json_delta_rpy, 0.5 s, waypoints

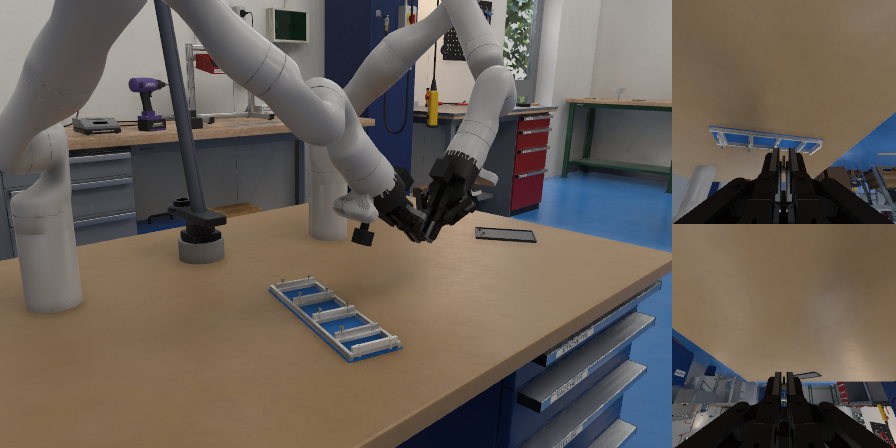R 469 169 133, 0 71 -71, -100 0 0, 5. L 470 217 129, 0 -61 -79, 100 0 0, 10. Camera 1093 -584 408, -71 65 -26, 67 74 1

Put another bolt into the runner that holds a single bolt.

{"right": {"position": {"x": 1.7, "y": -12.7, "z": 8.4}, "rotation": {"roll": -1.5, "pitch": -2.8, "yaw": 2.8}, "grip": 0.00}, "left": {"position": {"x": -5.6, "y": 25.3, "z": 13.6}, "rotation": {"roll": 1.9, "pitch": 3.5, "yaw": 5.4}, "grip": 0.15}}
